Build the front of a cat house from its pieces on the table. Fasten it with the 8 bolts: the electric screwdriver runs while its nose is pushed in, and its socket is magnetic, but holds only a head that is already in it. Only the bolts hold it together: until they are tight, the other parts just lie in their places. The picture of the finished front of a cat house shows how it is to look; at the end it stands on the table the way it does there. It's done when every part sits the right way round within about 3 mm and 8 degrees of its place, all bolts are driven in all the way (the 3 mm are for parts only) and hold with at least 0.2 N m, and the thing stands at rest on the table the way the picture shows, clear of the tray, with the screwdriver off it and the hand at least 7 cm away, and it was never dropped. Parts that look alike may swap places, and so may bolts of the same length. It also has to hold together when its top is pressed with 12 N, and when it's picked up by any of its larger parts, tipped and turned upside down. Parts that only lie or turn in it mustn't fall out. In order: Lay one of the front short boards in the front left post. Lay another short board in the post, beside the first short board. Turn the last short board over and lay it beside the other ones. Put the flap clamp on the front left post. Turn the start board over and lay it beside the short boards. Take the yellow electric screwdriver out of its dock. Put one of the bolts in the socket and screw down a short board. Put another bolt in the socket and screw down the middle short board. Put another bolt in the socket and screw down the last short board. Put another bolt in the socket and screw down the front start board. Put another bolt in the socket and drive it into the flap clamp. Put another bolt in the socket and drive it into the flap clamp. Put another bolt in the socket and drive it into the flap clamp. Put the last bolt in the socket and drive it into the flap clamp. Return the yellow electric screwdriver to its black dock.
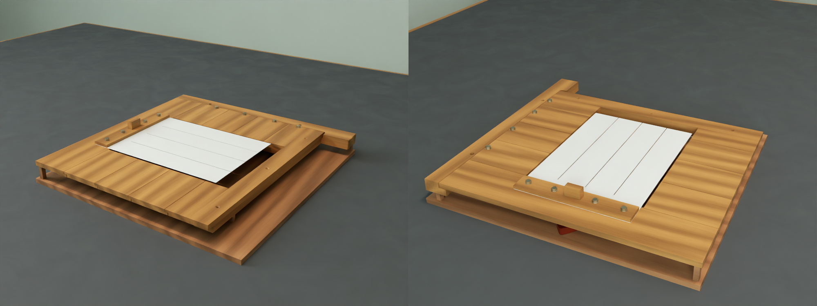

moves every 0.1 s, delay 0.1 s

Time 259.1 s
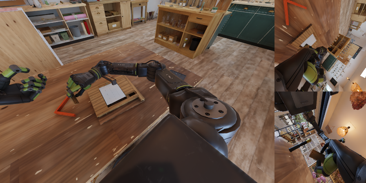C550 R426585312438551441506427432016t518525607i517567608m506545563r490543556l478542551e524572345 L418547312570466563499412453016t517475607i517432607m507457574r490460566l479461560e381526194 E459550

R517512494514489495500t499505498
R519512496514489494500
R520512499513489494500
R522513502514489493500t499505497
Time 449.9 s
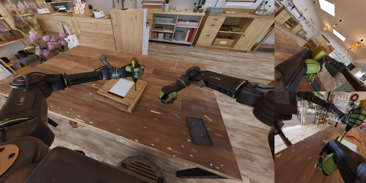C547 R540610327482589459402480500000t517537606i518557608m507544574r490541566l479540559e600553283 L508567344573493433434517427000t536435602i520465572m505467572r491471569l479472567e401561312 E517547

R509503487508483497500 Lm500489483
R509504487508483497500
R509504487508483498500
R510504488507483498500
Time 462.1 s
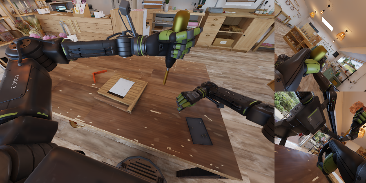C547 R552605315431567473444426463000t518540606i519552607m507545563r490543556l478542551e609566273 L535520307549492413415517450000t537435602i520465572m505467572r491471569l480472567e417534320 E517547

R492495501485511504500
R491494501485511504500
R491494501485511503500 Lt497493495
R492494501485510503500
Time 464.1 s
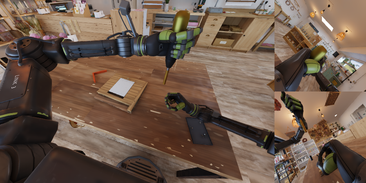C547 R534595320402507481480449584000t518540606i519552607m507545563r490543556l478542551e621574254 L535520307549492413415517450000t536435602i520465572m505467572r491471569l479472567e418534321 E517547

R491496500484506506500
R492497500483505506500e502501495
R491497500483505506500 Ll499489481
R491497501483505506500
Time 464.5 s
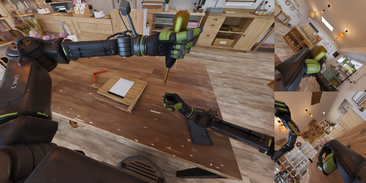C547 R530593321401494489491470595000t518540606i519552607m507545563r490543556l478542551e622575251 L535520307549492413415517450000t536435602i520465572m505467572r491471569l479472567e418534321 E517547

R491497500483505506500
R492496499485505506500
R494494499488504505500 Lt498493496r499486481
R496493499492502503500
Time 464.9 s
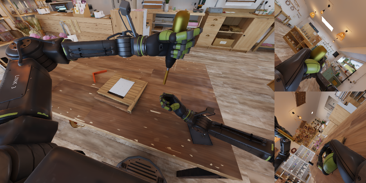C547 R527592321401484498499493600000t518540606i519552607m507545563r490543556l478542551e623578248 L535520307549492413415517450000t536435602i520465572m505467572r491471569l479472567e418534321 E517547

R497492499496501501500
R498495500498501501500
hold
R500499499
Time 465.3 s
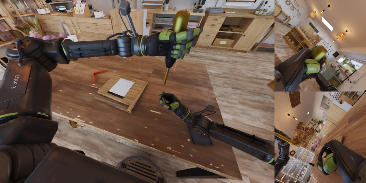C547 R526589322402481501501500600000t518540606i519552607m507545563r490543556l478542551e623579247 L535520307549492413415517450000t537435602i520465572m505467572r492471569l479472567e418534321 E517547

Lt497493495
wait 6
Lt497494497
hold
hold
Lr498487481
Ll499489480
hold
hold
hold
hold
hold
R499499499500499500500t500504498 L500500498
R499499499500496500500 L500504498
R499498500500495500500 L500510499
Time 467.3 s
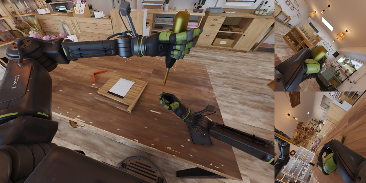C547 R526589322402481500500500600000t518540606i519552607m507545563r490543556l478542551e623579247 L535521307549492413415517450000t536435602i520465572m505467572r491471569l479472567e418534321 E517547

L499519500
R500499499500499499500 L499526499
L500529499
L500528499
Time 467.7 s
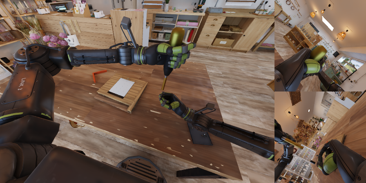C547 R526589322402482496496500600000t518540606i519552607m507545563r490543556l478542551e623576249 L535530307549492413415517450000t536435602i520465572m505467572r491471569l479472567e418539322 E517547

L500522498
L500514498t498494496
R499499499 L500507498
L500503499
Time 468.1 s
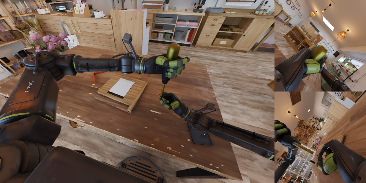C547 R526589322402482496496500600000t518540606i519552607m507545563r490543556l478542551e623576249 L535539307549492413415517450000t537435602i520465572m505467572r491471569l479472567e418546322 E517547

Li502492483
L499499499
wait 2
Re499509495
Lt497495497
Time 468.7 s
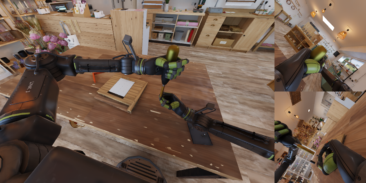C547 R526589322402482496496500600000t518540606i519552607m507545563r490543556l478542551e623576249 L535540307549492413415517450000t537435601i520465572m505467572r491471569l479472567e418546323 E517547

R500499499
hold
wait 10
R500498499
R500496499
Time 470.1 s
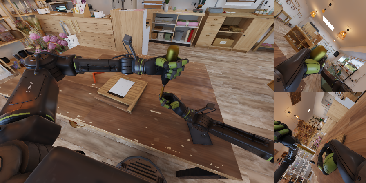C547 R526589322402482496496500600000t518540606i519552607m507545563r490543556l478542551e623578248 L535540307549492413415517450000t536435601i520465572m505467572r491471569l479472567e418546323 E517547

R500494499
R500494499 Ll498489481
R500496499 Lt498494497
R499497499
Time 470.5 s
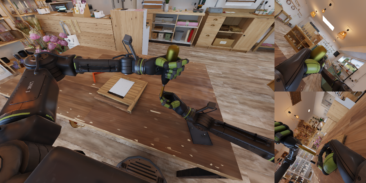C547 R526587322402482496496500600000t518540606i519552607m507545563r490543556l478542551e623577247 L535540307549492413415517450000t536435601i520465572m505467572r491471569l479472567e418546323 E517547

R499497499
Ll499489481
R500498499
R500498499
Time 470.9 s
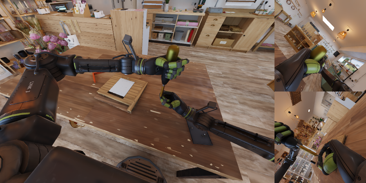C547 R526587322402482496496500600000t518540606i519552607m507545563r490543556l478542551e624577247 L535540307549492413415517450000t537435602i520465572m505467572r491471569l479472567e418546323 E517547

R499498499500497500500
R499498500500493500500
R499498500500490500500
R499499500500488500500i501496498
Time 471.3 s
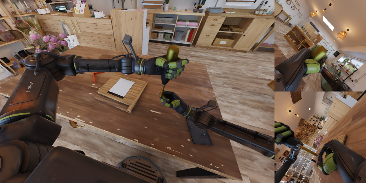C547 R526586322402482491491500600000t518540606i519552608m507545563r490543556l478542551e623574250 L535540307549492413415517450000t537435602i520465572m505467572r491471569l479472567e418546323 E517547

R499499500500494500500 Lr499486481
R499499499500504500500i500496498
R500498497500512500500 Lt497493496
R500498497501515500500
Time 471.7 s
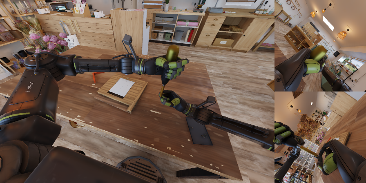C547 R526586321403481485485500599000t517540606i520552608m507545563r490543556l478542551e623571252 L535540307549492413415517450000t537435602i520465572m505467572r492471569l479472567e418546322 E517547

R500499498501516500500
R499499498500517500500
R500499498 Ll499489480
R500499499500498500500
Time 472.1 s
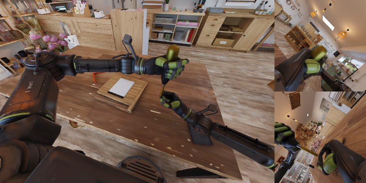C547 R526586322402481508508500600000t517540606i519552608m507545562r490543556l478542551e622586241 L535540307549492413415517450000t537435602i520465572m505467572r492471569l479472567e418546323 E517547

R500498501501489500500
R500499501500486500500
R499499500500488500500
hold
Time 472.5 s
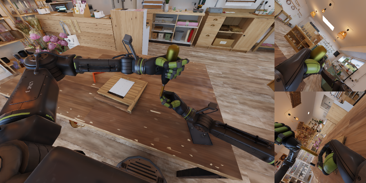C547 R526586322402481498498499600000t517540606i519552608m507545562r490543556l478542551e624578247 L535540307549492413415517450000t537435602i520465572m505467572r492471569l480472567e418546323 E517547

hold
hold
hold
Re499511494
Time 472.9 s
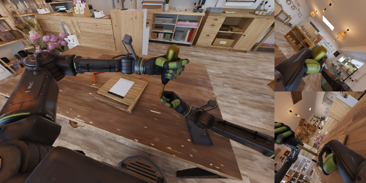C547 R526586322402481493493499600000t517540606i519552608m507545562r490543556l478542551e624575249 L535540307549492413415517450000t537435602i520465572m505467572r492471569l480472567e418546323 E517547

Lr498487481
hold
hold
hold
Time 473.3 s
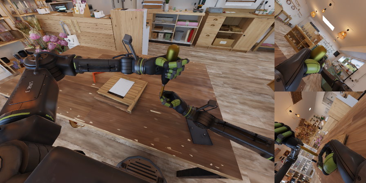C547 R526586322402481493493499600000t517540606i519552608m507545562r490543556l478542551e623578247 L535539307549492413415517450000t537435602i520465572m505467572r491471569l479472567e418546323 E517547

hold
hold
hold
hold
Li502492482
hold
hold
hold
hold
hold
hold
Ll499489481
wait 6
R500499499
Rt500502499i500499499
Rt500499500i500501500
Rt500497500i500503500
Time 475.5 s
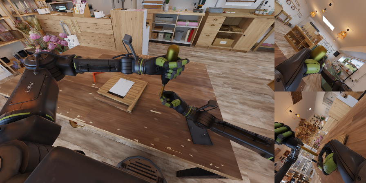C547 R526586322402481493493499600000t517540606i519552608m507545562r490543556l478542551e623578247 L535539307549492413415517450000t537435602i520465572m505467572r491471569l479472567e418546323 E517547

Rt500494501i499505500
Rt500494500i499508500m500499504r500500503l500499501
Ri499507500m500499506r500499504l501498505
Rm500500506r500498507l500499504
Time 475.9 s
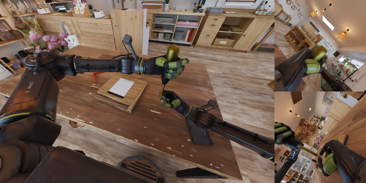C547 R526586322402481493493499600003t517534606i518559608m507544565r490542557l478541552e623578247 L535539307549492413415517450000t537435602i520465572m505467572r491471569l479472567e418546323 E517547

Rm500500506l500499503
R501500499m499500506r500501503l500500502
R504502499m499500502r500500502
R509505502500500499500m500500502r500500502l500500502
